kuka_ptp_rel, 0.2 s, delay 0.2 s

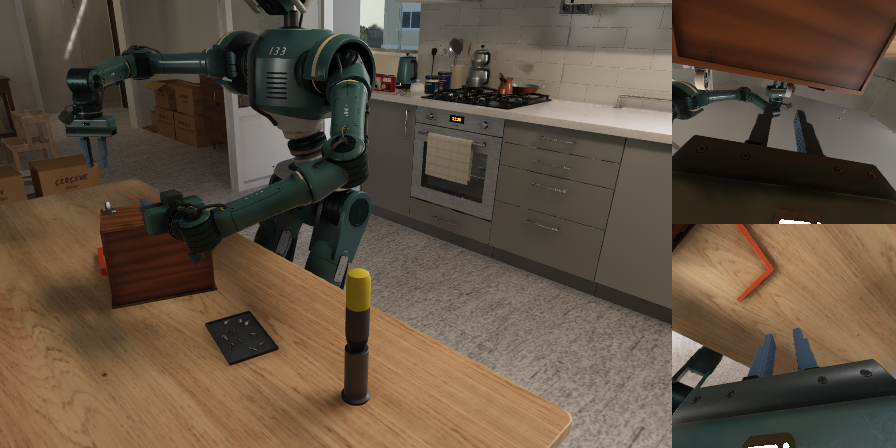R joints 89 52 -93 97 -92 86 -4, 483 -264 225, 1 -1 -100, 76 -65 1, 26. L joints 54 44 -71 65 -16 73 -107, 509 145 228, -5 -100 -2, 100 -5 -1, 30. Torso joints 443. Base. Camera 895 1104 577, -63 -68 -38, -73 68 1

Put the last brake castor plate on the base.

R: PTP_REL {A1 0.26, A2 0.03, A3 0.14, A4 0.01, A5 0.21, A6 0.31, A7 -0.04}
L: PTP_REL {A1 12.72, A2 0.41, A3 -10.41, A4 6.96, A5 -13.35, A6 -4.26, A7 15.17}
SET_torso({t1 -2.8})
